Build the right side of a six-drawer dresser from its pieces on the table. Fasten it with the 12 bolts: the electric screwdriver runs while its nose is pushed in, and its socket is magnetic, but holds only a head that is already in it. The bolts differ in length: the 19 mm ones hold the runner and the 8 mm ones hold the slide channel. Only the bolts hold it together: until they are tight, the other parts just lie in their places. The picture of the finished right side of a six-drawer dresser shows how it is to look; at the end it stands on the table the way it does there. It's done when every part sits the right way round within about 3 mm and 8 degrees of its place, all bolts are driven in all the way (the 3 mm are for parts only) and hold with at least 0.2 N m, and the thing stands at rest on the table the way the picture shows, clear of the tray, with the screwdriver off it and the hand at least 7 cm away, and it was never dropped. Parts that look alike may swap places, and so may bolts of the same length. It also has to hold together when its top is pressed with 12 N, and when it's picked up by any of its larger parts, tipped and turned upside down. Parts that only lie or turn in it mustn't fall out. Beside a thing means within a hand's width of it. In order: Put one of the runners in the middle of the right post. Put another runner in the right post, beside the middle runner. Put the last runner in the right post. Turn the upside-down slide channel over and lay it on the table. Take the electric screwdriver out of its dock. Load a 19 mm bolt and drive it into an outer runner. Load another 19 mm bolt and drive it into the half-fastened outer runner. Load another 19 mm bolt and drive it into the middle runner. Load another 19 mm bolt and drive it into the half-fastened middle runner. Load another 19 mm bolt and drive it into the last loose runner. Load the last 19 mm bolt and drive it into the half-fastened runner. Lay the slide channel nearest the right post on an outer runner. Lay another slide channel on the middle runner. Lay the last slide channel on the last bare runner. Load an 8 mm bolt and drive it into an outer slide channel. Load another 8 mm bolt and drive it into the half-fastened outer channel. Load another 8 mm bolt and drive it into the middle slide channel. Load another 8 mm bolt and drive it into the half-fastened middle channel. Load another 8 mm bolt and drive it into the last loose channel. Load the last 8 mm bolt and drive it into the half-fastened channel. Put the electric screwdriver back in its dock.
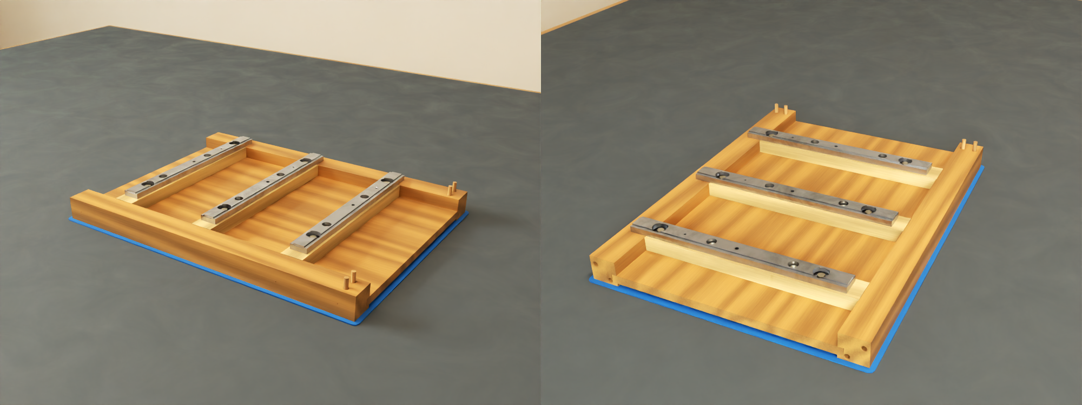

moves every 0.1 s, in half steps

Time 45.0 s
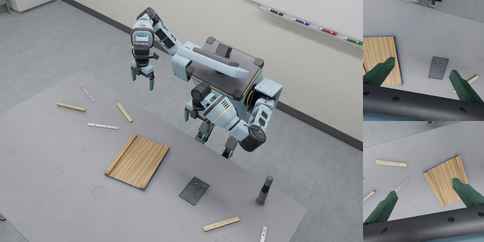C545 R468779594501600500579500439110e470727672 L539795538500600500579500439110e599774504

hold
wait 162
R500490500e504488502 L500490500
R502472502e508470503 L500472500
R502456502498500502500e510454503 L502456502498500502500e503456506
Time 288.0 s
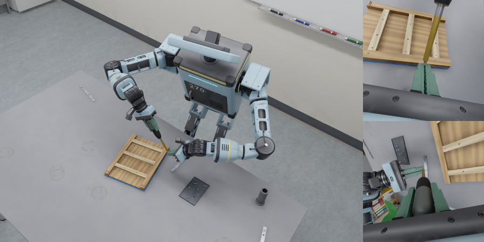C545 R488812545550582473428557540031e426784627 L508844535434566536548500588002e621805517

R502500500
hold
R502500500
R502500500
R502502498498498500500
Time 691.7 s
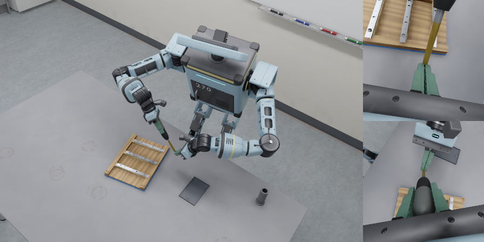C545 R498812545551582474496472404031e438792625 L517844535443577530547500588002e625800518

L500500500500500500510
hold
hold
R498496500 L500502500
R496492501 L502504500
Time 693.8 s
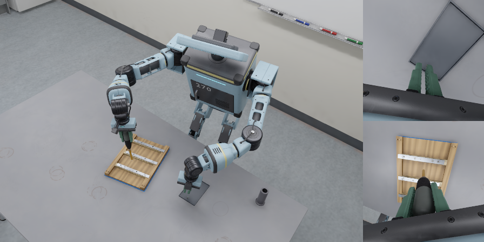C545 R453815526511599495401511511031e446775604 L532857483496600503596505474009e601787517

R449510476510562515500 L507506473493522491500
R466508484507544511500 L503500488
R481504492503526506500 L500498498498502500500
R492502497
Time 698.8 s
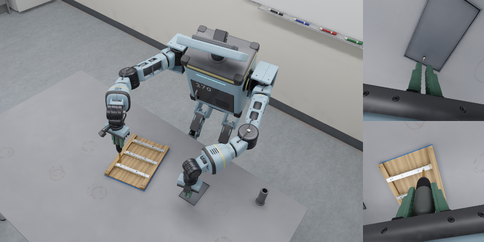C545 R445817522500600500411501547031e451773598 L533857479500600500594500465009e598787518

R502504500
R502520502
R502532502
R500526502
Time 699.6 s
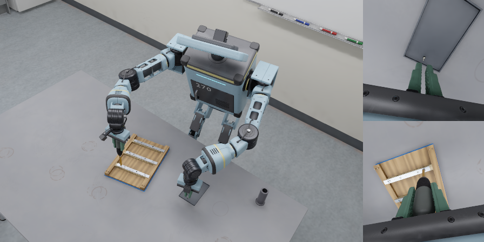C545 R445823522500600500411501547031e451776599 L533857479500600500594500465009e598787518

hold
R502500500
R502500500
R500500502
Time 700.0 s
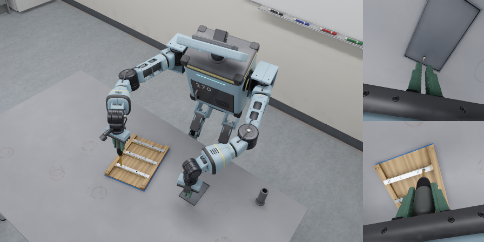C545 R445824522500600500411501547031e451776599 L533857479500600500594500465009e598787518

R500500502
R500502500
R500502500
hold
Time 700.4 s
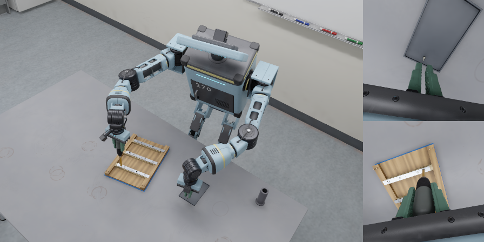C545 R445824522500600500412501547031e451777599 L533857479500600500594500465009e598787518

hold
R500498500
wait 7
L502502502
L501506504
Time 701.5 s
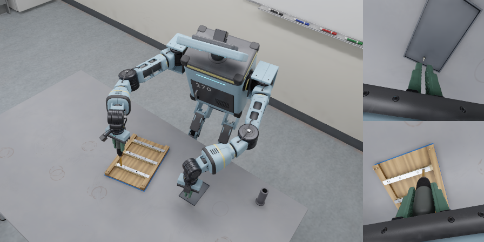C545 R445825522500600500411501547031e451777599 L533858479500600500594500465009e598787518

L503508506
L503508508
L503508508
L501510508
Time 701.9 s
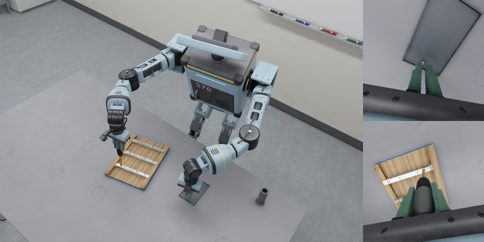C545 R445825522500600500411501547031e451777599 L534859481500600500594500465009e600788518

L499510506
R500500500 L500510502
L500510500
R500500500 L500510500
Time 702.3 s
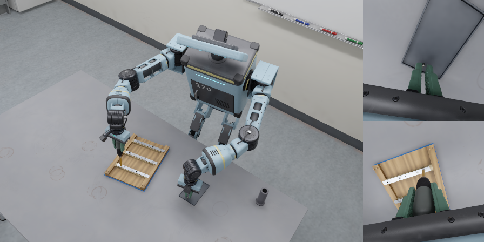C545 R445825522500600500412501547031e451777599 L534862481500600500594500465009e600789518

R500500500 L500510500
L500510500
R500502500 L500508500
R500502500
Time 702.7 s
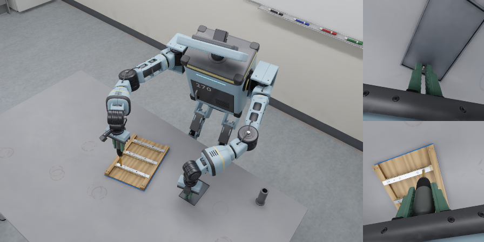C545 R445825522500600500411501547031e451777599 L534864481500600500594500465009e599790519

R500506500 L500504500
R500510500
R500512500
R500512500 L500502498
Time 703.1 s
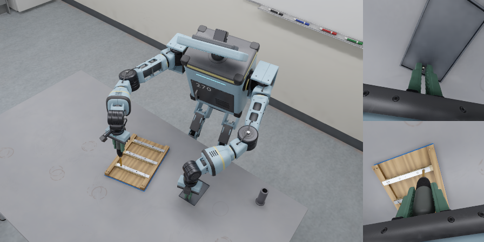C545 R445826522500600500411500547031e451777599 L534864481500600500593500465009e599791519

L500504498
L500506500
L500506500
R500510500
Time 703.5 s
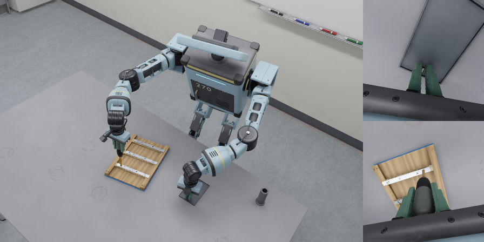C545 R445826522500600500411500547031e451777599 L534865482500600500593500465009e599791519

hold
hold
R500510500
hold
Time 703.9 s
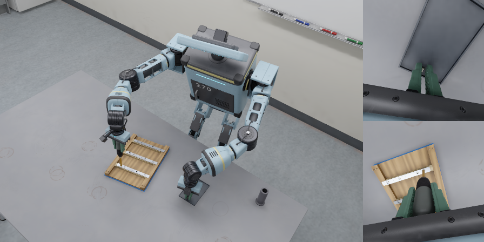C545 R445826522500600500411500547031e451777599 L534865482500600500593500465009e599791519

R500510500
hold
R500510500
hold
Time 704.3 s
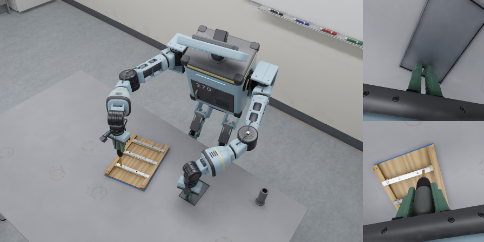C545 R445826522500600500411500547031e451777599 L534865481500600500594500465009e599791519

R500510500
hold
R500510500
hold
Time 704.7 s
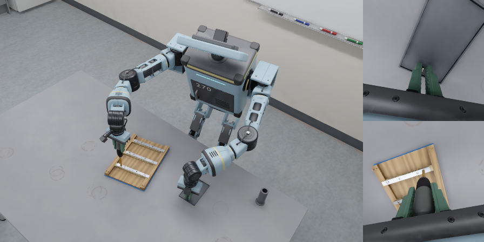C545 R445826522500600500411500546031e451778599 L534865481500600500594500465009e599791519

R500512500
hold
hold
hold
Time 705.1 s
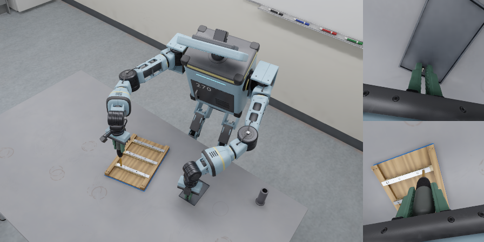C545 R445826522500600500411500546031e451778599 L534865481500600500594500465009e599791519

hold
hold
hold
R500512500
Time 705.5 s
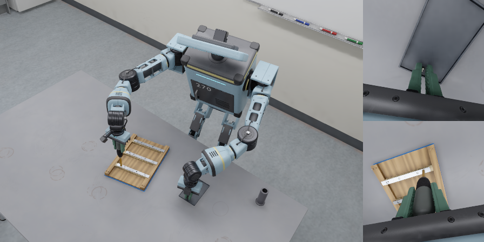C545 R445827522500600500411500546031e451778599 L534865481500600500594500465009e599791519

hold
hold
hold
hold
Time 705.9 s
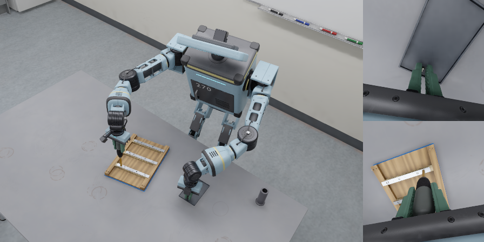C545 R445827522500600500411500546031e451778599 L534865481500600500594500465009e599791519

R500508500
R500502500
R500500500
hold
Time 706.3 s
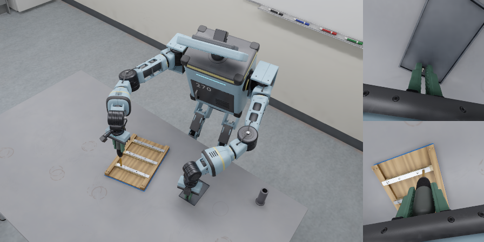C545 R445826522500600500411500546031e451777599 L534865481500600500594500465009e599791519

hold
hold
hold
hold
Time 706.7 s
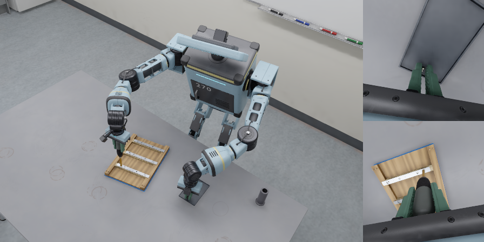C545 R445826522500600500411500546031e451777599 L534865481500600500594500465009e599791519

hold
hold
hold
hold
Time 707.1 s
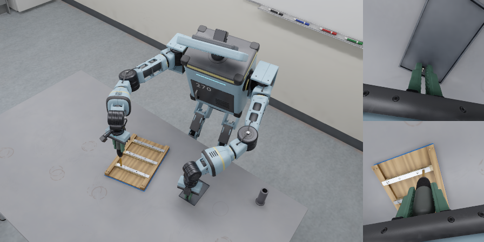C545 R445826522500600500411500546031e451777599 L534865481500600500594500465009e599791519

hold
hold
hold
hold
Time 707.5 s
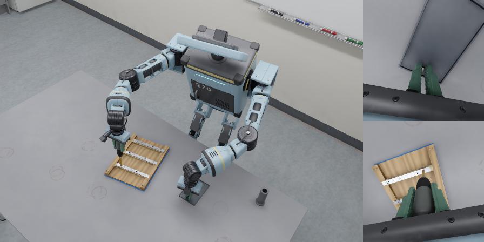C545 R445826522500600500411500546031e451777599 L534865481500600500594500465009e599791519

L498500500500500500497
hold
L500500500
hold
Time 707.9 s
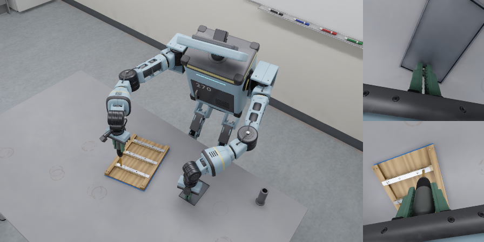C545 R445826522500600500411500546031e451777599 L534865482500600500593500465006e598791519

L500500500500500500497
L500496500
R500504500 L500490500
R500498500 L503488504
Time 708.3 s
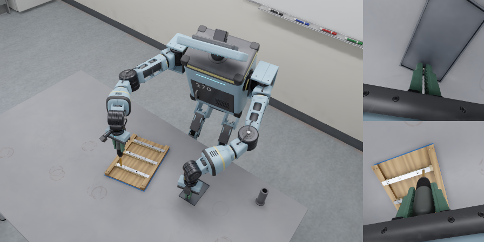C545 R445826522500600500411500546031e451777599 L534864482499600500594500465006e599790519

R500490500 L509490511
R500472500 L510500513
R502452500 L511508511
R513450506499500496500 L507512507
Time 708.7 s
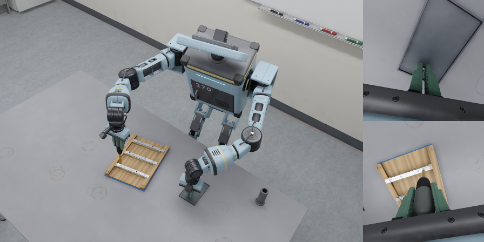C545 R446819522501600499411501547031e451775599 L536864484500600500593500464006e603790518

R525458513497500492500 L502512502
R538466521494500487500
R553472529490500483500 L500502500500500500504
R562476534491500479500
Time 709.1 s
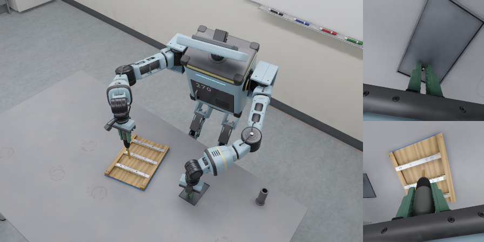C545 R455812527511599493412513546031e446775605 L536865484500600500593500465010e603791518

R566478534491500477500 L500500500
R566480534489500476500 L499500496
R566484536489500476500 L495500489500498500500
R566484536489500476500 L494498487
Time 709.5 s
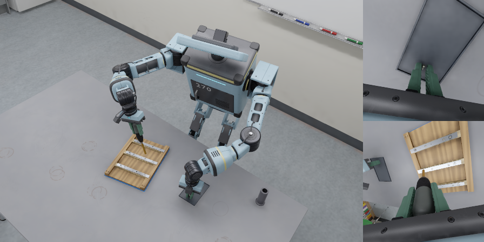C545 R470808535528595485416532544031e440779614 L535865483500600500594500465010e602791518

R568484537489500476500 L495498489
R568486535489500476500 L499500492
R568488535489500478500
R565490532491500479500 L500504500
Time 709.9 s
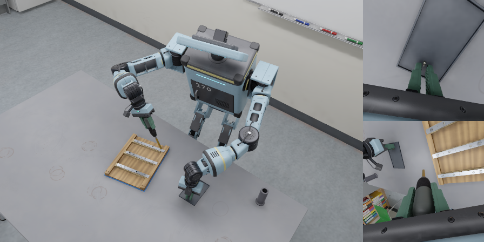C545 R485805543543587477423549541031e437784623 L535865481500600500594500465010e600791519

R559492529492498481500
R542494519494500485500
R525496511495500489500
R511498505
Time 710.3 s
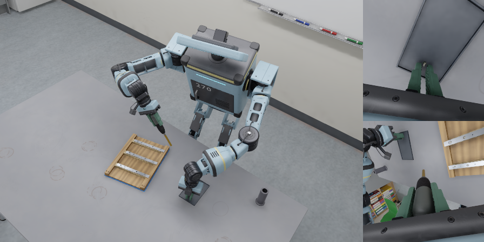C545 R493804547551582474428557538031e436787627 L535865481500600500594500465010e600791519

hold
hold
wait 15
L500502500500498500490
hold
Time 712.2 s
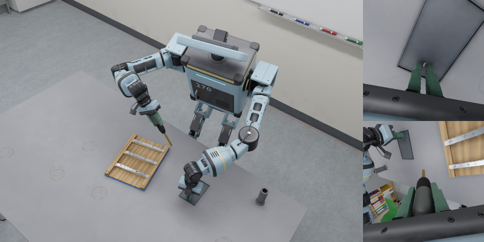C545 R493804547551582474428557538031e436787627 L535865481500600500594500466009e600791519

hold
hold
L498498502
L498488502
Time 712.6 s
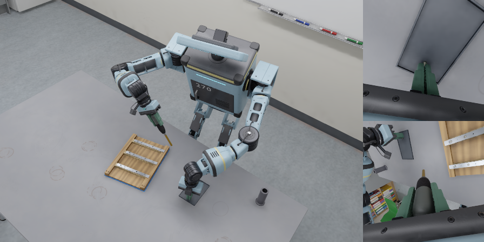C545 R493804547551582474428557538031e436788627 L535865481500600500594500466002e600791519

L498474502
L499460506502496502500
L496456518505486507500
L490460535509472511500
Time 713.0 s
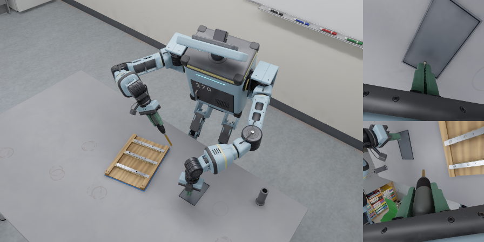C545 R493804547551582474428557538031e436787627 L534858483497600501596503471002e603788517

L481470554512458516500
L477478570518448520500
L474484579524442521500
L474486579528440520500e543514497
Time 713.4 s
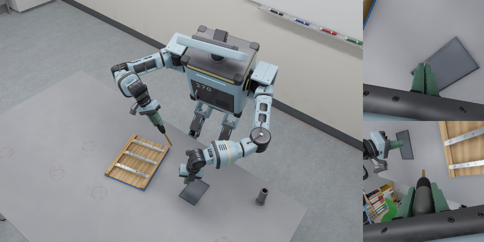C545 R493804547551582474428557538031e436788627 L529852498481598510598518509002e613789515

Re498494504 L474484579530440520500
L474482581534440518500
R502500500 L474480579536442517500
R506506499 L476484580539444513500
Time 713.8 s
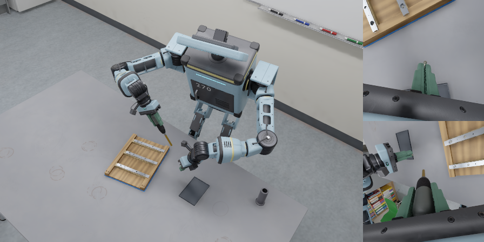C545 R493804547551582474428557538031e436787627 L524848515462590520580521556002e621793516

R511512495 L476482578541448511500
R515518494 L477482572541452511500
R515520494 L481484560535460508500
R513514494 L487490543526472505500
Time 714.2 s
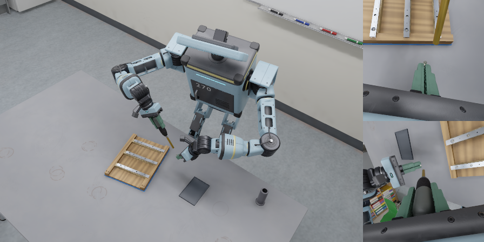C545 R496808546551582474428557538031e437789626 L519845531446580528553506585002e625799517

R509508495 L493494525516484504500
R502504498 L497498510
L500500504502500500500
hold
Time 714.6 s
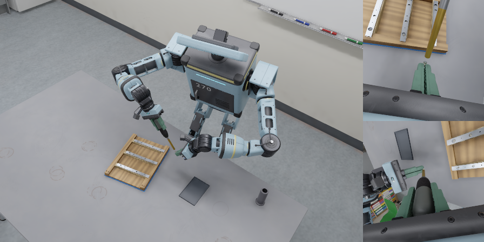C545 R497810545551582474428557538031e437789625 L518844535443576530547500588002e626800518

hold
hold
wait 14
R504506499
R509512495
